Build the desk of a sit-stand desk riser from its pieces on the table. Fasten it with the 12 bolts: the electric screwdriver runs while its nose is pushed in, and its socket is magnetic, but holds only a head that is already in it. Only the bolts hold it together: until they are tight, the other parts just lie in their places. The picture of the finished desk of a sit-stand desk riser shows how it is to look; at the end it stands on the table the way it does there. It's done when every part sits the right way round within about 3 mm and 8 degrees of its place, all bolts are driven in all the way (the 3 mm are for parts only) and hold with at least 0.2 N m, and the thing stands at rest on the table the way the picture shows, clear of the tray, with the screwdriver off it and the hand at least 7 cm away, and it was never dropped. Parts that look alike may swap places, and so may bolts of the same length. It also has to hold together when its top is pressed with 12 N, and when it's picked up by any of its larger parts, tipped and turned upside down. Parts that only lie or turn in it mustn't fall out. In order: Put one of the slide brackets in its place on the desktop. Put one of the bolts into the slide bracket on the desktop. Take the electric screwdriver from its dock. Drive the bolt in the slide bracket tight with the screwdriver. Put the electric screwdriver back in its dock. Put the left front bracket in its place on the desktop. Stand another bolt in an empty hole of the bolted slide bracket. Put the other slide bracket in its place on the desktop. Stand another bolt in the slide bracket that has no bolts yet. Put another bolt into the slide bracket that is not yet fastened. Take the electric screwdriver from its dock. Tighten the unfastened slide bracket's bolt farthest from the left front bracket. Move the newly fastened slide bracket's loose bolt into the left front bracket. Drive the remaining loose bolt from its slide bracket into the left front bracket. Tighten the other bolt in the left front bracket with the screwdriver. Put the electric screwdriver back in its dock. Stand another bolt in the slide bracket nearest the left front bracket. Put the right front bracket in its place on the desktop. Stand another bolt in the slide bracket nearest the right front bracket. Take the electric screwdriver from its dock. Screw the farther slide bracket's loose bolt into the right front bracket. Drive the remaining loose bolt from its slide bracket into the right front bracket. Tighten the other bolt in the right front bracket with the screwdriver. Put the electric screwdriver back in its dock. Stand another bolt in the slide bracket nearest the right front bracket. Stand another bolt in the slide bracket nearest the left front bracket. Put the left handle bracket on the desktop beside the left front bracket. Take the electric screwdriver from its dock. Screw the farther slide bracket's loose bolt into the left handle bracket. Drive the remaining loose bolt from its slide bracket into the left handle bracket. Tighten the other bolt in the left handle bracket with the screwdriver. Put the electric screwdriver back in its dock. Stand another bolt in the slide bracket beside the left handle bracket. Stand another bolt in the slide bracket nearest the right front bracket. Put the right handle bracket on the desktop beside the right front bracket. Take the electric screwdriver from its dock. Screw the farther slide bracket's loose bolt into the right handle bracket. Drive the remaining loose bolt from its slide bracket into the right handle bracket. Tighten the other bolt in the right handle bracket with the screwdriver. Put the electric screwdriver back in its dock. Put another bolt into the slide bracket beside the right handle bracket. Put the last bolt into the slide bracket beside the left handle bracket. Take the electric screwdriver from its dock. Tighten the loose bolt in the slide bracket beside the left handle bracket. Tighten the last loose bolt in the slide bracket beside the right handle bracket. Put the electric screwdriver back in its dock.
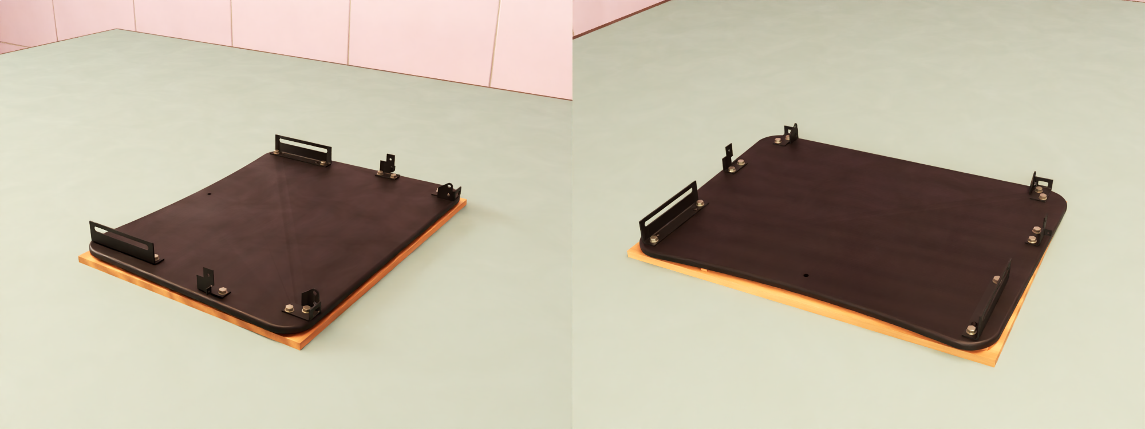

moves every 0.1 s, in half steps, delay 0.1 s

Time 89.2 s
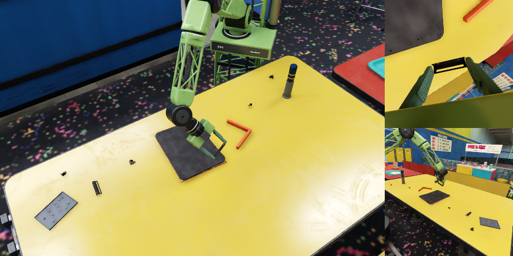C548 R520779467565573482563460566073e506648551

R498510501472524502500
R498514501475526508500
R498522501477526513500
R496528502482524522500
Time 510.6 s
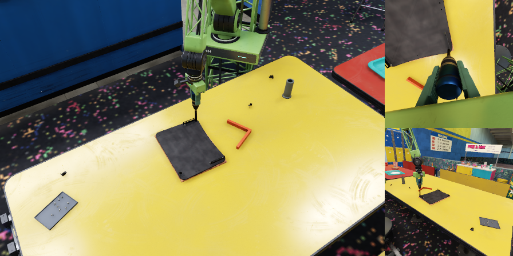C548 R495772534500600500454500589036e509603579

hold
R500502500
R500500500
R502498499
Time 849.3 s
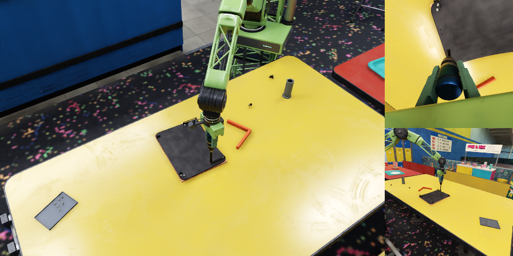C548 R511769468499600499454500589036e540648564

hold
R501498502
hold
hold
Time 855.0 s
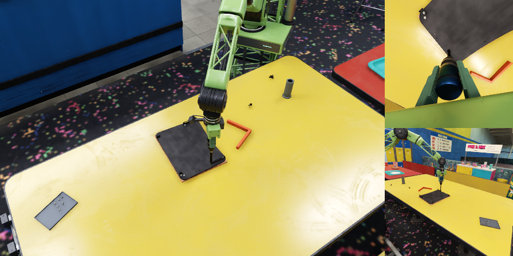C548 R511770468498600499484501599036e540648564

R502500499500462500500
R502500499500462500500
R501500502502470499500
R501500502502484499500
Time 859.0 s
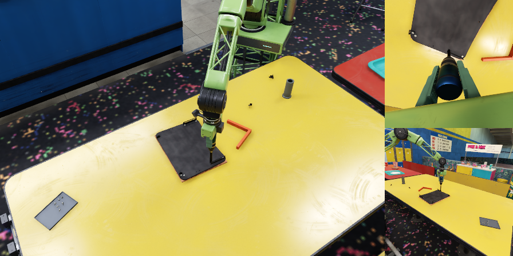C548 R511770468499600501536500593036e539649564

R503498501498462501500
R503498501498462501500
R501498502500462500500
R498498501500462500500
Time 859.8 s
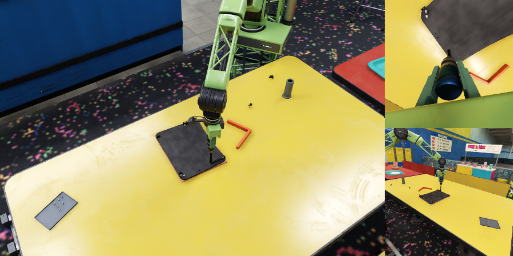C548 R511770468498600499479500598036e540649564

R503498501500464500500
R503500501500472500500
hold
R500502500
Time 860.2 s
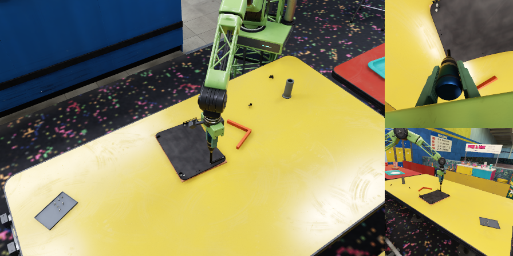C548 R511770468498600499455500589036e540648564

hold
hold
hold
hold
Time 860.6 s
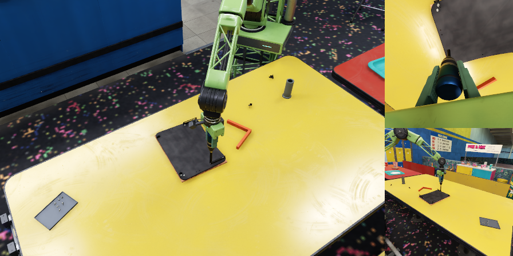C548 R511770468498600499454500589036e540648564

hold
hold
hold
hold
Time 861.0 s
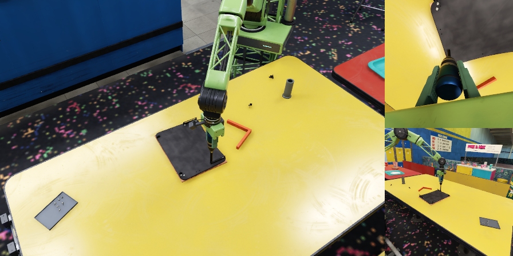C548 R511770468499600499454500589036e540649564

hold
hold
R500498500500490500500
R500498500500474500500
R500498500500466500500
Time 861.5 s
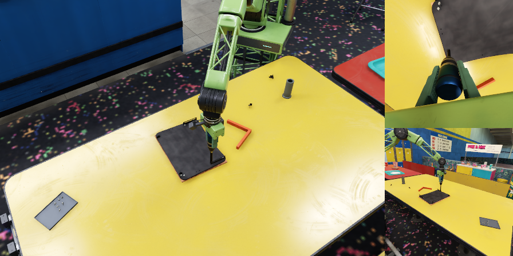C548 R511770468499600499449500586036e540649564

R500498500500462500500
R500498500500462500500
R501498502500462500500
R501498502500462500500
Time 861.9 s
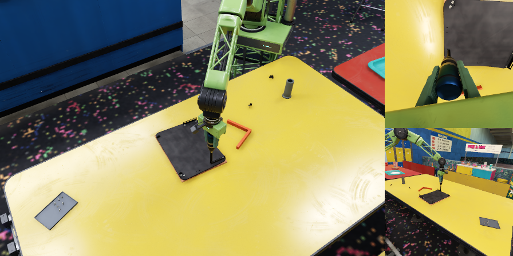C548 R511770468499600499427500568036e539649564

R501496502500462500500
R500496500500462500500
R500496500500462500500
R500492500500472500500
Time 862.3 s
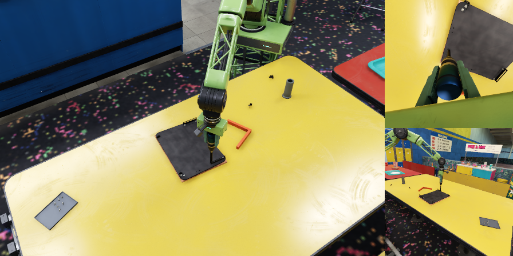C548 R511770468500600498410500544036e539648564

R498484501500486500500
R498476501
R500472500
R501470497
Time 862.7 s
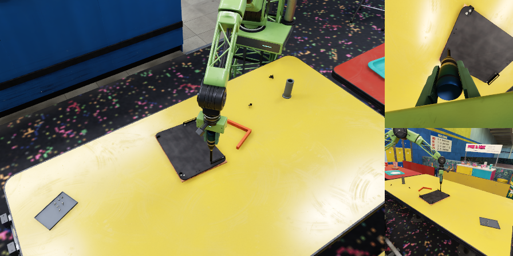C548 R511767469500600498406500535036e539647565

R498472496
R498480496
hold
hold
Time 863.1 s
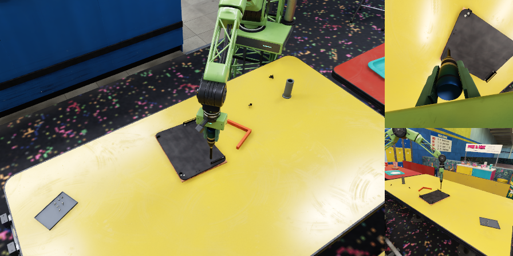C548 R511762468500600498407501536036e540645566

hold
hold
hold
hold
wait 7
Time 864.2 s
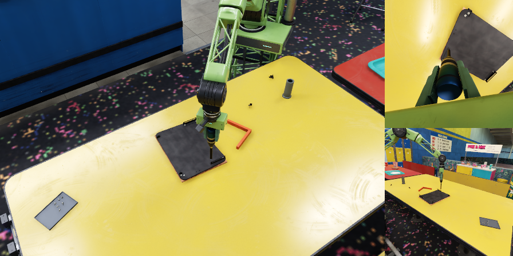C548 R511762468500600498407500536036e540645566

hold
hold
hold
hold
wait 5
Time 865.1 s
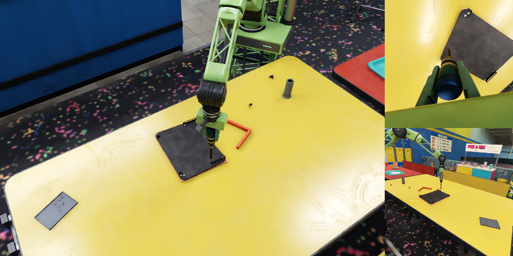C548 R511762468500600498407500536036e540645566

hold
hold
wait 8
R498496501
R487490506500504500500
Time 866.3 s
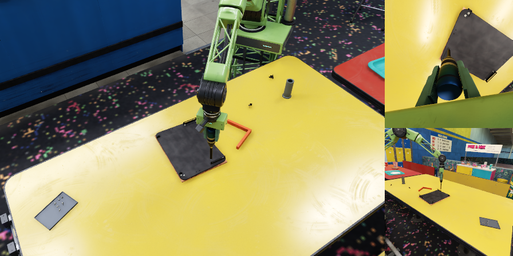C548 R511762468500600498407500536036e540645566

R474484515498508501500
R454476529498516501500
R437472539498520501500
R425472547496524500500
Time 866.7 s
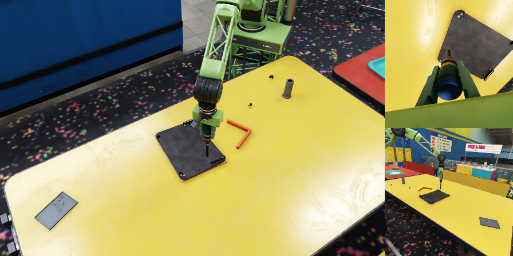C548 R505759471499600498409500542036e537642569

R422478551498526501500
R420482551498526501500
R420486550498528501500
R416488551500528500500
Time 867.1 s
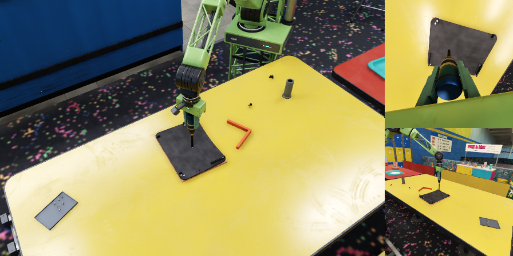C548 R489755482498600496418501558036e528636577

R416496551502528499500
R415504554502528499500
R418508555500526500500
R419514552502526499500
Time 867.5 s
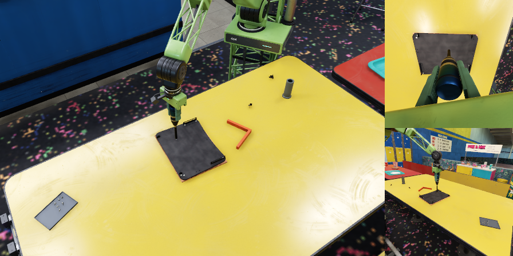C548 R471754493498600497433501574036e518634584

R420518551502526499500
R428522548502524499500
R442522541502518499500
R463522524502512499500
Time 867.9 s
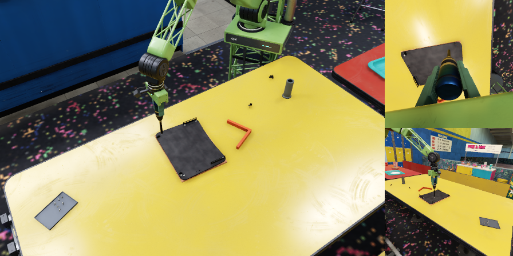C548 R454758504498600498448501585036e508636589

R479520512502508499500
R491510504
hold
hold
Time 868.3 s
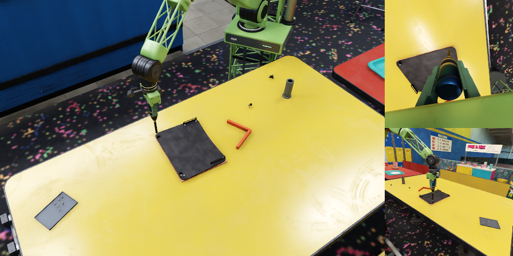C548 R448763508499600499454500589036e503638589

hold
hold
hold
hold
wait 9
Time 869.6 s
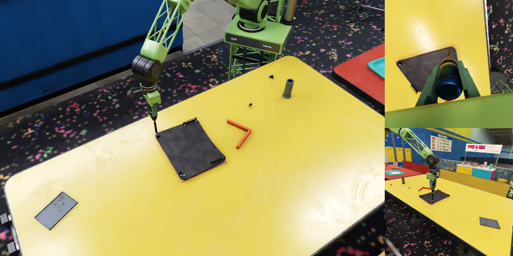C548 R448763508499600499454500589036e503638589

hold
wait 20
R504502503
R504506505
R505508506
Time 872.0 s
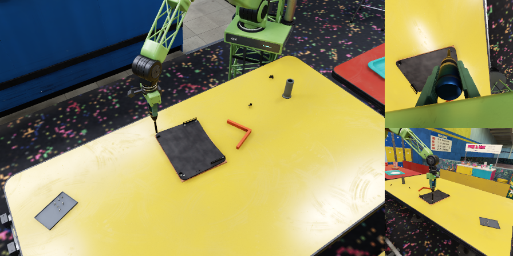C548 R448763508499600499454500589036e503638589

R503510505
R502512504
R501512502
R502512499
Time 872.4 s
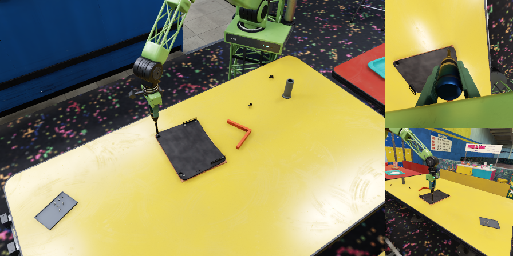C548 R449766509499600499454500589036e503638589

R502512499
R501510497
R499504498
hold
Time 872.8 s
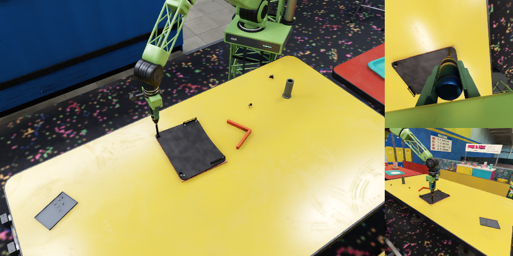C548 R449769509499600499454500589036e503640588

R500500500
R503500501
hold
R501498502
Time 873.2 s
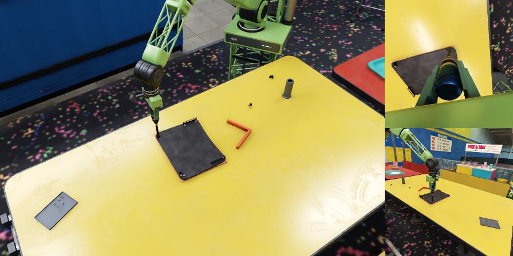C548 R449769509499600499454500589036e503640588

R499498503
R497498504
hold
R497498499
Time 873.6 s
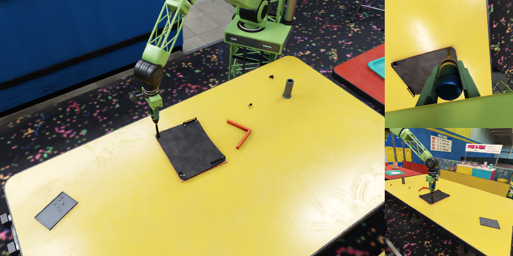C548 R449769509499600499454500589036e503640588

hold
R501500497
hold
hold
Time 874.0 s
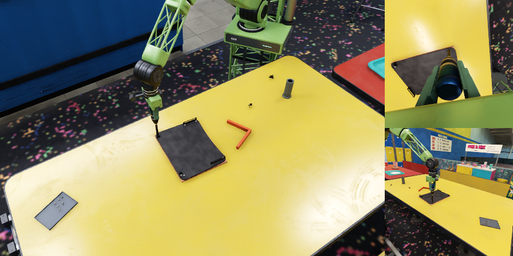C548 R449769509499600499454500589036e502640588

R502498499
R503498501
hold
hold
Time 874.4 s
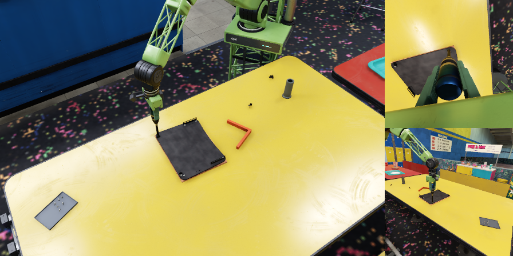C548 R449769509499600499454500589036e503640588

R499498503
R498498501
R498498501
R497498499
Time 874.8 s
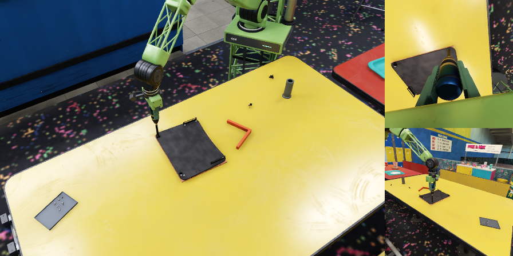C548 R449769509499600499454500589036e503640588

R499498498
hold
R503498496
R502500499
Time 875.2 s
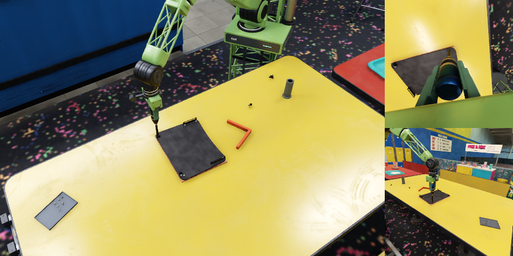C548 R449769509499600499454500589036e502640588

hold
hold
R500502500
hold
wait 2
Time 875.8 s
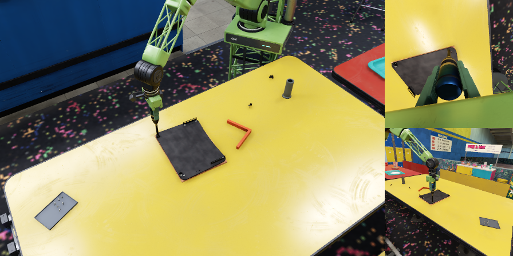C548 R449769509499600499454501589036e503640588

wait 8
R500500500
R500498500
hold
hold
hold
hold
hold
R503498501
hold
R502498504
R498498505
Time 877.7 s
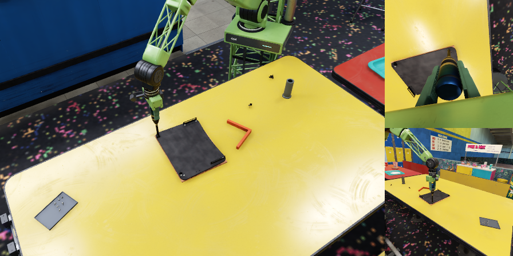C548 R449769509499600499454500589036e503640588

hold
R496498502
R497498499
R496498497
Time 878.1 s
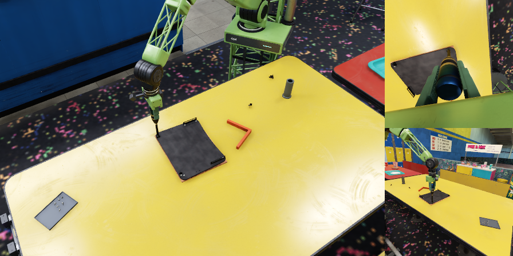C548 R449769509499600499454500589036e503640588

R498498496
R498498496
R500498496
R503498496
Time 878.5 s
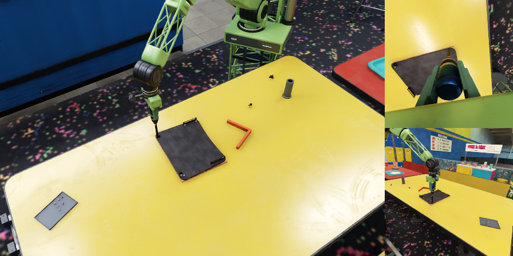C548 R448769509499600499454500589036e502640588

R504498500
R505498502
hold
R501498502
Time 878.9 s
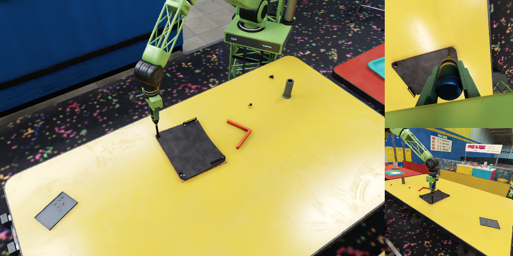C548 R449769509499600499454500589036e503640588

hold
R499498503
R496500502
hold
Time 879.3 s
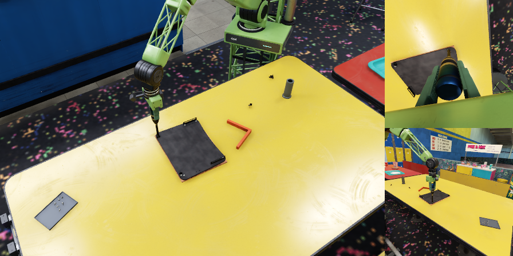C548 R449769509499600499454500589036e503640588

hold
R499500498
hold
R501500497
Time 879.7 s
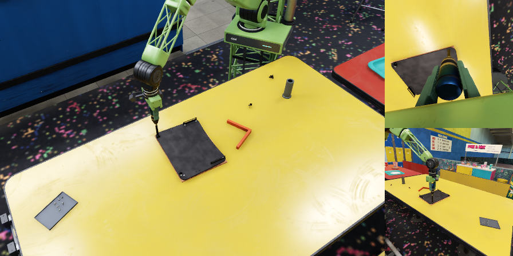C548 R449769509499600499454501589036e502640588

R502498499
hold
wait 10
R500500500
R498502501
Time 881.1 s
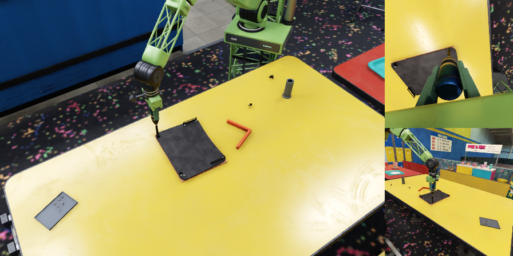C548 R449770509499600499454500589036e502641588

R500502500
hold
R503498501
R504498503
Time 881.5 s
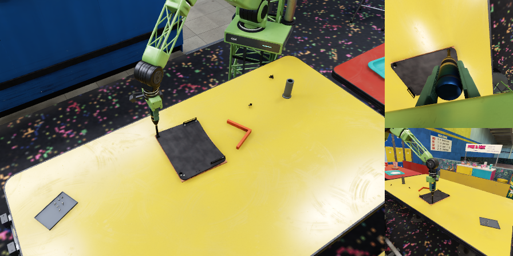C548 R449770509499600499454500589036e502641587

R501498502
R498500501
hold
hold
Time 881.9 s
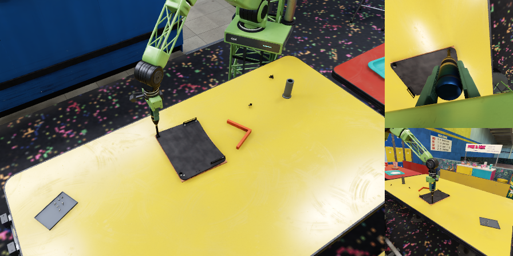C548 R449770509499600499454501589036e502641587

hold
R499500498
hold
R502500499
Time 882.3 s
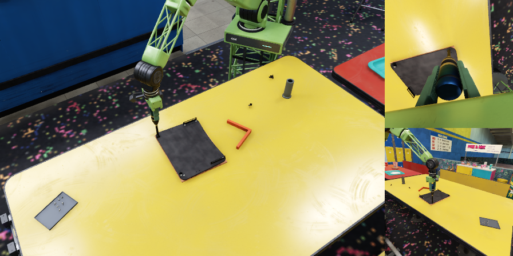C548 R449770509499600499454500589036e502641587

hold
hold
hold
hold
hold
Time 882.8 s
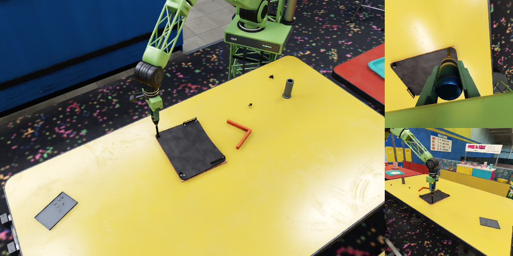C548 R449770509499600499454500589036e502641587

hold
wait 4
R500502500
R500504500
R498506501
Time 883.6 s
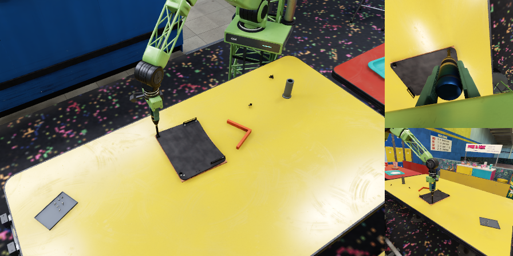C548 R449770509499600499454500589036e502641587

R498508501
R500508500
R500508500
hold
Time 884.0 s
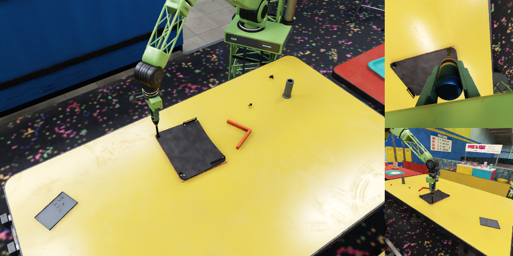C548 R449771509499600499454500589036e502641587

hold
hold
hold
hold
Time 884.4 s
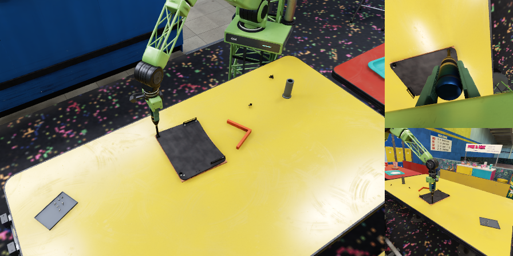C548 R449771509499600499454501589036e502641587

hold
hold
hold
hold
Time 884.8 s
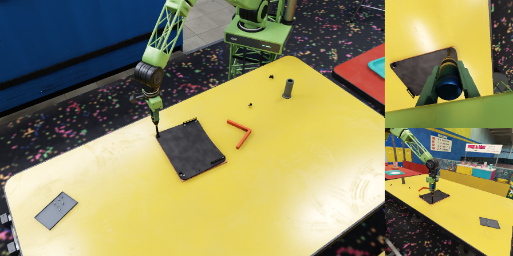C548 R449771509499600499454501589036e502641587

hold
hold
hold
R500504500
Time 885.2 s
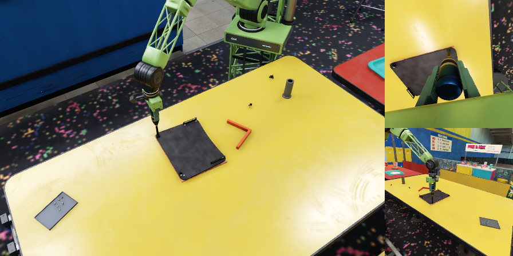C548 R449771509499600499454501589036e502641587

R500500500
R500498500
R500498500
hold
